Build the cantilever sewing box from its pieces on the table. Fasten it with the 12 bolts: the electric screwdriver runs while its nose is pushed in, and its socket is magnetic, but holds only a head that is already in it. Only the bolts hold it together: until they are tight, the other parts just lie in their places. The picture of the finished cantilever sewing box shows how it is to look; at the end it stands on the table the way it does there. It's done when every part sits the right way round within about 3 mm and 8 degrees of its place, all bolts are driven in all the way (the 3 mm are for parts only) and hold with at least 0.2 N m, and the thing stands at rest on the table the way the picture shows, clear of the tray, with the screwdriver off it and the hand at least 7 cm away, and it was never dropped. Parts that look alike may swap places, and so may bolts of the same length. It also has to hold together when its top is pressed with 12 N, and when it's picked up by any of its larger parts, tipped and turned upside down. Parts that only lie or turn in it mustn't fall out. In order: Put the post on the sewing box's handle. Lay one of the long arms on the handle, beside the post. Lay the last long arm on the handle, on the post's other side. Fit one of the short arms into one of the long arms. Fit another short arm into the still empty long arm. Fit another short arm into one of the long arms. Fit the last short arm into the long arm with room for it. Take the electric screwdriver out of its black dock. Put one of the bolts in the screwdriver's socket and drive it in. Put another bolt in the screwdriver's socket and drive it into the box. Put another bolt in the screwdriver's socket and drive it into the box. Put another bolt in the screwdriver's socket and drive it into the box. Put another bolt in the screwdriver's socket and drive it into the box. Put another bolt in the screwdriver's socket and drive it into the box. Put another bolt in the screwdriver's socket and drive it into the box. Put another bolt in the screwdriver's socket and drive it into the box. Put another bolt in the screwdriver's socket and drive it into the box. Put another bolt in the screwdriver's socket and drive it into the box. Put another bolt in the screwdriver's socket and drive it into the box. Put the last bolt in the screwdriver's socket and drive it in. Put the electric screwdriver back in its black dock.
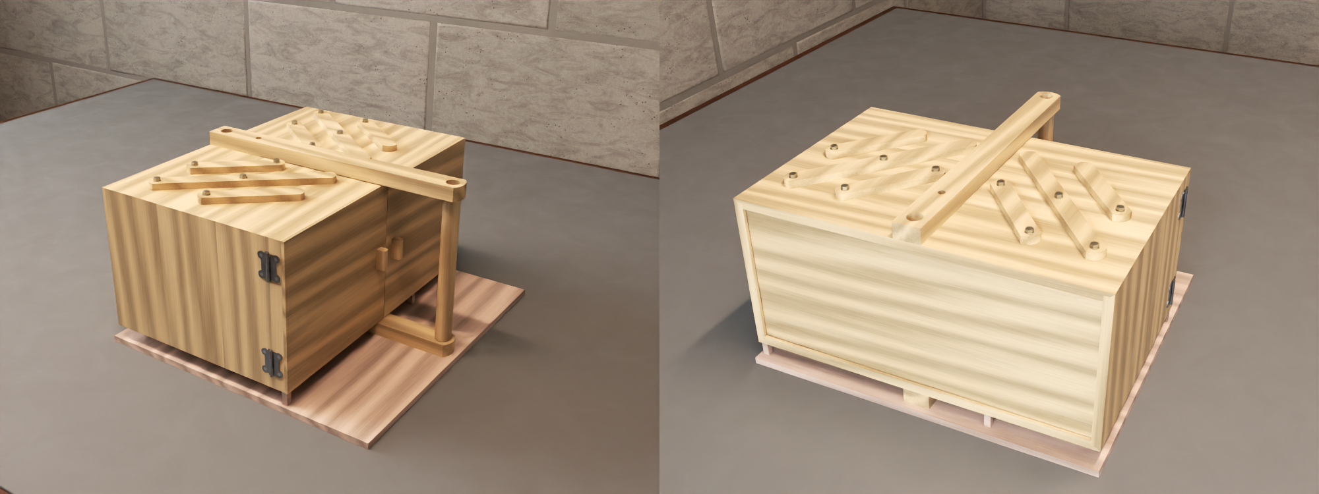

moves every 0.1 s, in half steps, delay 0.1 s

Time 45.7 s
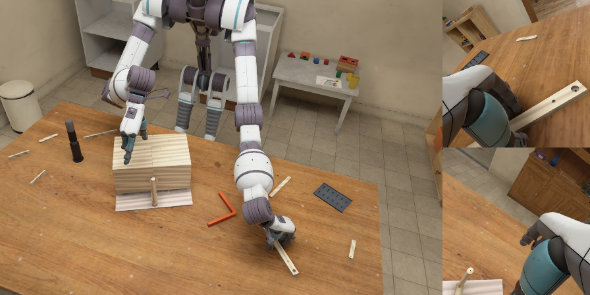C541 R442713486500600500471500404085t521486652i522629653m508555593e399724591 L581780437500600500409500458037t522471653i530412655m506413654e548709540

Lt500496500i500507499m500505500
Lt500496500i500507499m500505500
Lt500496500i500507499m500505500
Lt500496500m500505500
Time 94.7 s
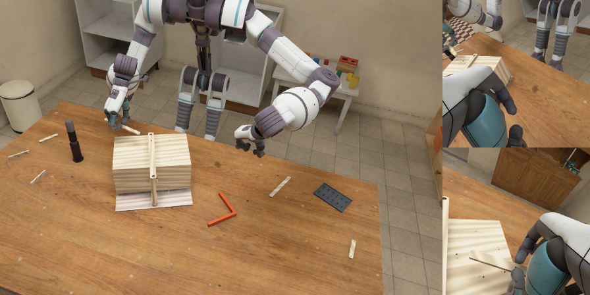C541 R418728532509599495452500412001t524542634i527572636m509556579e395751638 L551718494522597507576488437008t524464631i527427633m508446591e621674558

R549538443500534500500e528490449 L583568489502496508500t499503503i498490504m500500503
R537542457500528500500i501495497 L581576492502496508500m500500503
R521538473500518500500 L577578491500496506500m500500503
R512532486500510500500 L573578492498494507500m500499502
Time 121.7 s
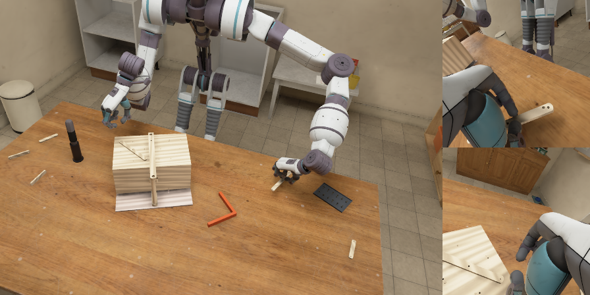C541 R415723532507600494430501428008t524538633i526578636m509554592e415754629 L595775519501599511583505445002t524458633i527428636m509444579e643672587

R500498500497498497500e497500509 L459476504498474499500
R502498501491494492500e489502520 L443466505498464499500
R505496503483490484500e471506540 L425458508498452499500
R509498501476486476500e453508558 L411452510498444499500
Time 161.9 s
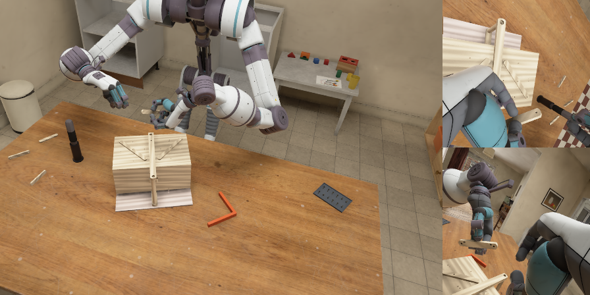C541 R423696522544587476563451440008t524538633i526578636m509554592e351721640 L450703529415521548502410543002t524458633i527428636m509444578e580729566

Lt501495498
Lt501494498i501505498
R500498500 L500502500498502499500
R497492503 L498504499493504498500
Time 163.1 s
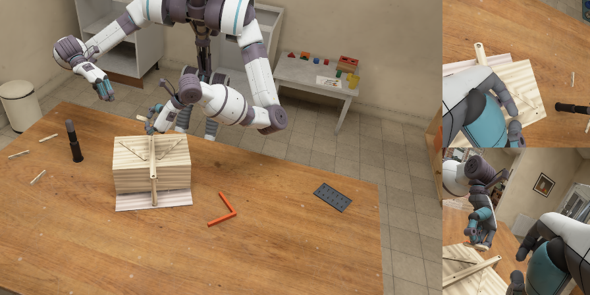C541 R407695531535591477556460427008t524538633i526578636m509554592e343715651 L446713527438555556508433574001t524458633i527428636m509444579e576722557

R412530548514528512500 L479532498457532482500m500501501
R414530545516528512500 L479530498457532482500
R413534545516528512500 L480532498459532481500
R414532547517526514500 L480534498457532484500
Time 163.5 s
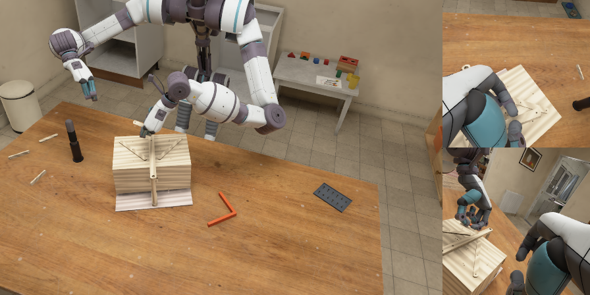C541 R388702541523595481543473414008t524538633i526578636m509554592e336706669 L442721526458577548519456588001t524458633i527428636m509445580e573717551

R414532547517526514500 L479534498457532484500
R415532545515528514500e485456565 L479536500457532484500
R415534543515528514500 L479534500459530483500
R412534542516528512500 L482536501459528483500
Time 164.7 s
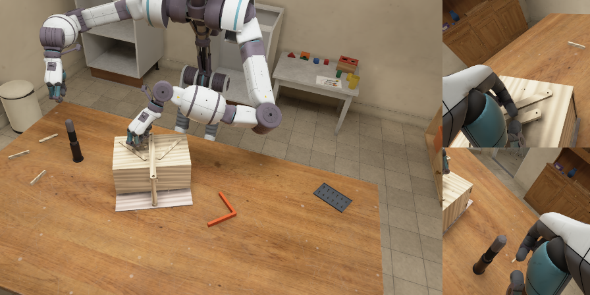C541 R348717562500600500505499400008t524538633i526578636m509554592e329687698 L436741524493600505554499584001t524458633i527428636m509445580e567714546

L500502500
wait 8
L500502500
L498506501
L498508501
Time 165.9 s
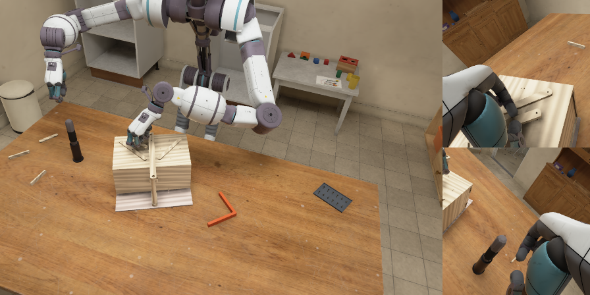C541 R348717562500600500505500400008t524538633i526578636m509554592e329687698 L436742524493600505554499584001t524458633i527428636m509445580e567714547

L498510501e501498498
L500510500
L500508500
L500504500
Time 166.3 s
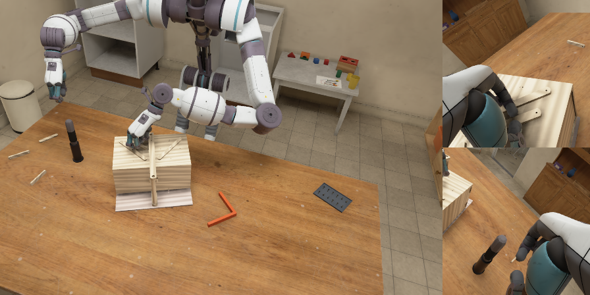C541 R348717562500600500505500400008t524538633i526578636m509554592e329687698 L436744524493600505554499584001t524458633i527428636m509445580e568714547

L500504500
hold
L501504502
hold
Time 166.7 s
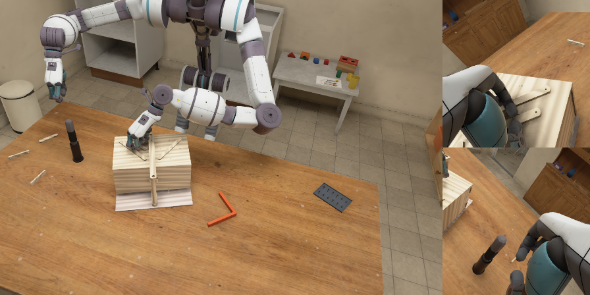C541 R348717562500600500505500400008t524538633i526578636m509554592e329687698 L436744524493600506554499584001t524458633i527428636m509445580e568714547

Li501505498
L500502500t501495498
L499502498m500499499
hold
L498500499
hold
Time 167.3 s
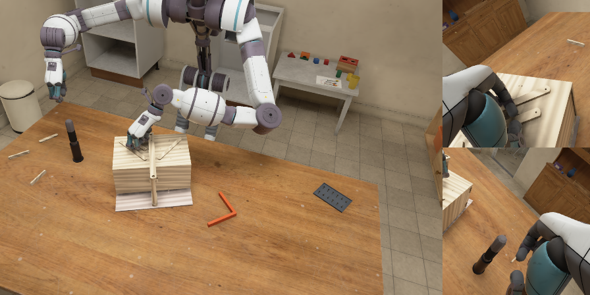C541 R348717562500600500505500400008t524538633i526578636m509554592e329687698 L436744524493600506554499584001t524458633i527428636m509444579e568714547

L500500500
Lt501496498
L500502500
Li501504498m500501501
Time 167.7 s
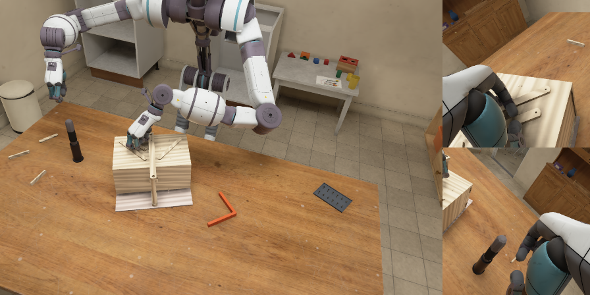C541 R348717562500600500505500400008t524538633i526578636m509554592e329687698 L435744524493600506554499584002t524458633i527429636m509444579e568714547

hold
Lm500501502
hold
Li500504498
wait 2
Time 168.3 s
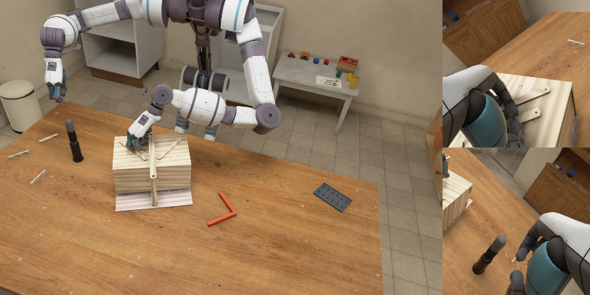C541 R348717562500600500505500400008t524538633i526578636m509554592e329687698 L435745524493600505554499584001t524458633i527429636m509445581e568714547

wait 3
Lt500497499i500503499
Lt500499500i500501500
Lt500501500i500499500
hold
Lt500502500i500498500
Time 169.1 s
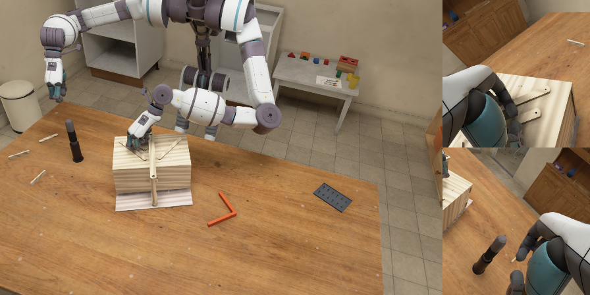C541 R348717562500600500505500400008t524538633i526578636m509554592e329687698 L435745524493600505554499584002t524459633i527429636m509445581e568714547

Lt500502500
Lt500505500i499495500
Li499494500m500500501
Lt500505500i499494500
hold
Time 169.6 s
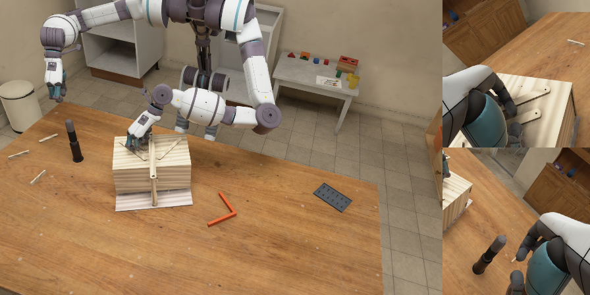C541 R348717562500600500505500400008t524538633i526578636m509554592e329687698 L435744524493600506554499584008t524462633i526424636m509445582e567714547

Li500497500m500500502
Lt500501500m500501503
hold
L502498499t499500501m500500501
L502496499
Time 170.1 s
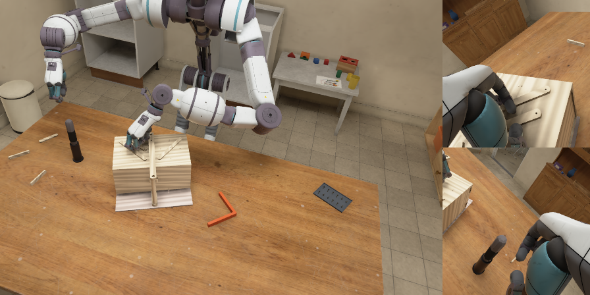C541 R348717562500600500505500400008t524538633i526578636m509554592e329687698 L435744524493600506554499584010t525464633i526421635m509446584e567714547

L502492499i499500501
L500490500i500501500
Lt500499500m500500503
Lt500497500i500502500m500500505
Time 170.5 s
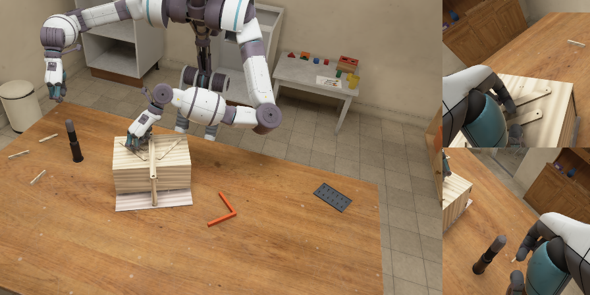C541 R348717562500600500505500400008t524538633i526578636m509554592e329687698 L436743524493600505554499584011t524464634i526420636m509445584e568714547

Li500501500m500500506
Lm500500505
L500498500t500500499i500499500
L505492496
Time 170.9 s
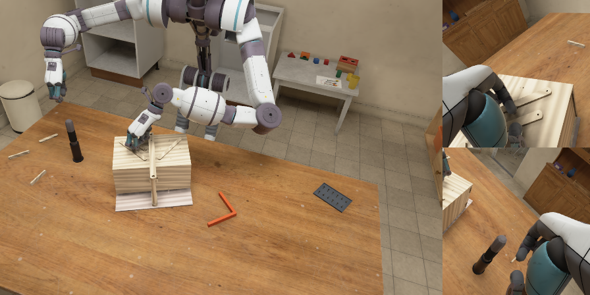C541 R348717562500600500505500400008t524538633i526578636m509554592e329687698 L436743524493600505554499584007t524461634i526422636m509446591e567714547

L512484492t500501500m500500501
L523478485
L531476480
L537476476
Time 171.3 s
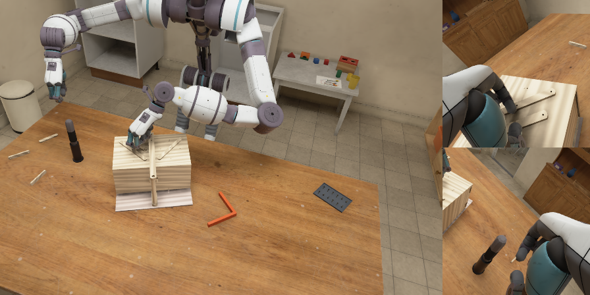C541 R348717562500600500505500400008t524538633i526578636m509554592e329687698 L438740523493600505554499584008t524462633i526421636m509446592e569712546

L539480476
L533484479
L524488484e524482497
L512492492
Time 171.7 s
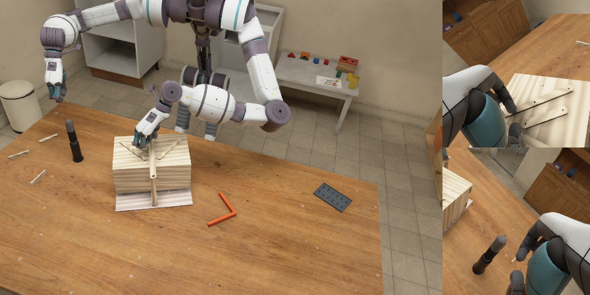C541 R348717562500600500505500400008t524538633i526578636m509554592e329687698 L445736518492600505554499584008t524462633i526421636m509446593e576709546

L505496496
hold
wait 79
R500498500 L500496500
R500496500e497508497 Le496510493
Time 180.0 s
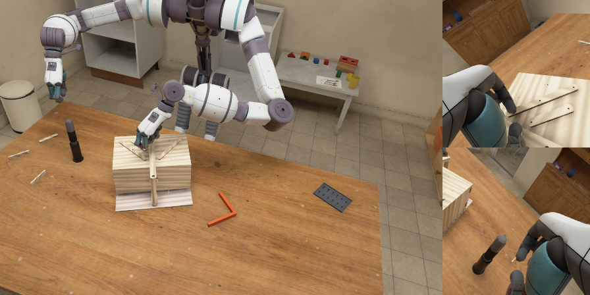C541 R348717562500600500505500400008t524538633i526578636m509554592e329687698 L447735517493600505554499584008t524462633i526421636m509446593e578707546

Le494522487
Re492518494 Le492534481
Re489516493 Le489532478
R498498499e489518493 L499498498e490532480
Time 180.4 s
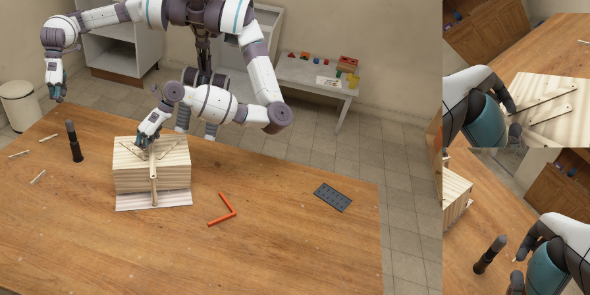C541 R348717562500600500505500400008t524538633i526578636m509554592e328689697 L447735517493600506554499584008t524462633i526421636m509446593e577711544

R500502500 Le490528482
L500502500
hold
L500498500
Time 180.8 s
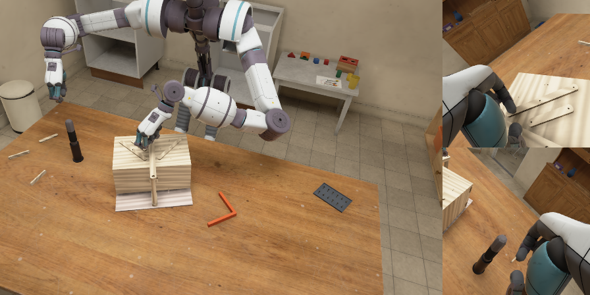C541 R348717562500600500505500400008t524538633i526578636m509554592e327693696 L447735517493600506554499584008t524462633i526421636m509446593e576717540

hold
hold
hold
hold
hold
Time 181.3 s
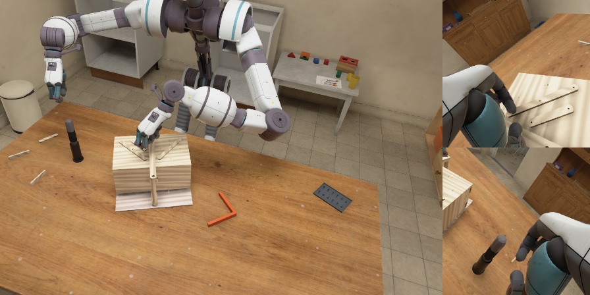C541 R348717562500600500505500400008t524538633i526578636m509554592e327692696 L447735517493600505554499584008t524462633i526421636m509446593e576716540

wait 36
R500498500
R500496500e495504497 L500498500e496510493
L500496500e492518488
Re492516494 Le489526485
Re491516492 L498496499e488522483
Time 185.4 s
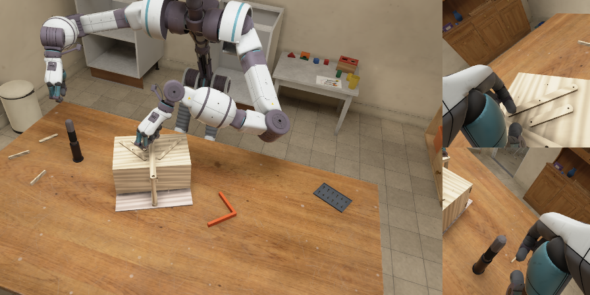C541 R348717562500600500505500400008t524538633i526578636m509554592e326693696 L447735517493600506554499584008t524462633i526421636m509446593e575719539

R500502500 L500502500e489524485
R500502500 L499500498
L500500500e496512493
hold
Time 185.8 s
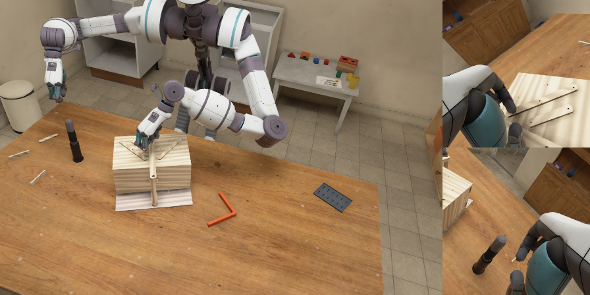C541 R348717562500600500505500400008t524538633i526578636m509554592e325697694 L447735517493600506554499584008t524462633i526421636m509446593e573723537

hold
hold
L500502500
hold
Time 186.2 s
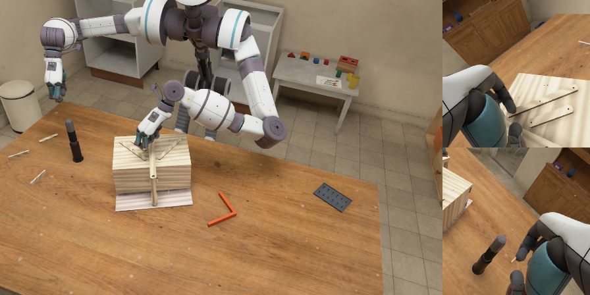C541 R348717562500600500505500400008t524538633i526578636m509554592e325697694 L447735517493600505554499584008t524462633i526421636m509446593e573724536

hold
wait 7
R499502496500502500500
R496510489500506500500
R492520475502512499500
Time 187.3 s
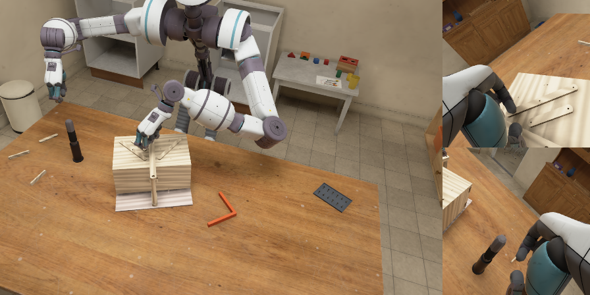C541 R348717561500600500504500400008t524538633i526578636m509554592e325697694 L447735517493600505554499584008t524462633i526421636m509446593e573724536

R490532459502518499500
R487538450500516500500e480446470
R484540448
R484538448499502498500e500544454
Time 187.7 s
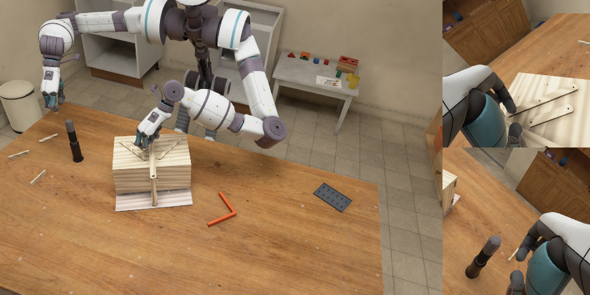C541 R346724553500600501494501400008t524538633i526578636m509554592e321688690 L447735517493600505554499584008t524462633i526421636m509446593e573724536

R486542446499494498500
R483552436499480498500
R478558427501468498500
R478564421501458498500
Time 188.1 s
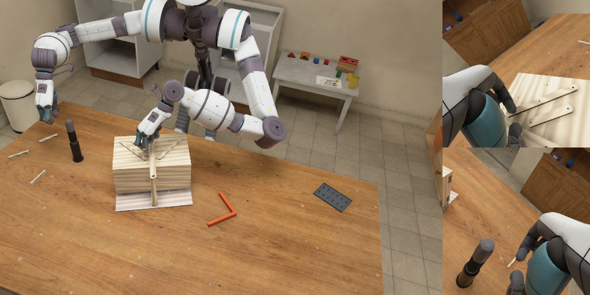C541 R342733541502600502503502400008t524538633i526578636m509554592e323700679 L447735517493600505554499584008t524462633i526421636m509446593e573724536

R477564419499454498500
R476564422499454498500
R474564422501454498500
R475562424501454498500
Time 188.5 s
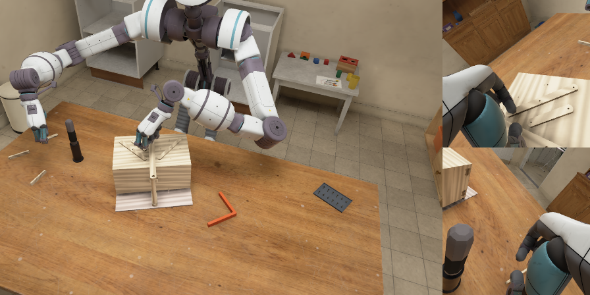C541 R337746525503600504535502406008t524538633i526578636m509554592e327714659 L447735517493600505554499584008t524462633i526421636m509446593e573724536

R475560424501454498500
R475560426501454498500
R477558425501454498500
R480558427500456500500
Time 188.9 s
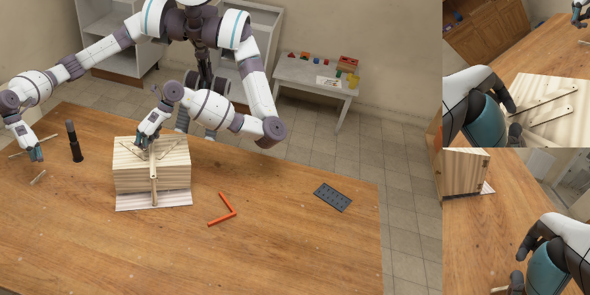C541 R332759510505600506564502423008t524538633i526578636m509554592e335720634 L447735517493600505554499584008t524462633i526421636m509446593e573724536

R482554426500460500500
R482550434502464501500
R484542442502468501500
R487530458501476502500
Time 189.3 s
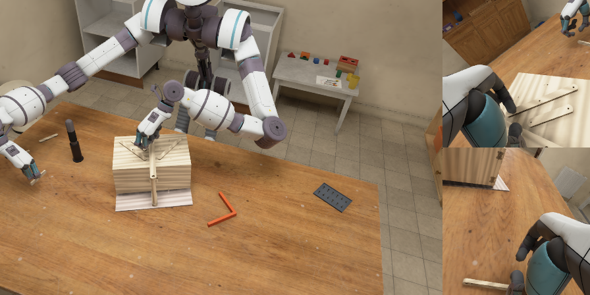C541 R329770495506599508583500444008t524538633i526578636m509554592e345716606 L447735517493600505554499584008t524462633i526421636m509446593e573724536

R489520472501484502500
R492510488501492504500
hold
hold
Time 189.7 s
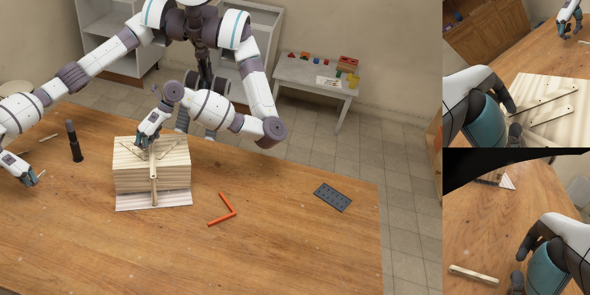C541 R327774490505599509588500453008t524538633i526578636m509554592e354706588 L447735517493600505554499584008t524462633i526421636m509446593e573724536

hold
hold
hold
Re493490504
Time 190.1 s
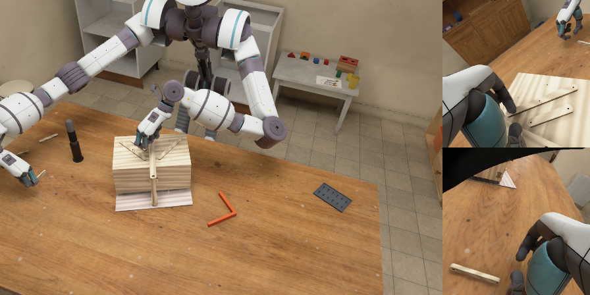C541 R327774490504599509588501453008t524538633i526578636m509554592e354707589 L447735517493600505554499584008t524462633i526421636m509446593e573724536

Re487482506
Re485480507
Re487482504
Re487482504
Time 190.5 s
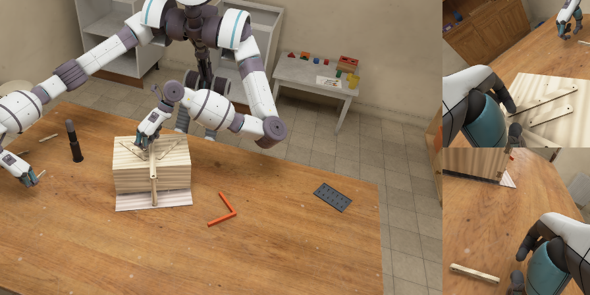C541 R327774490503599510588502453008t524538633i526578636m509554592e352704589 L447735517493600506554499584008t524462633i526421636m509446593e573724536

Re489480504
Re489480504
Re490480501
Re492480500
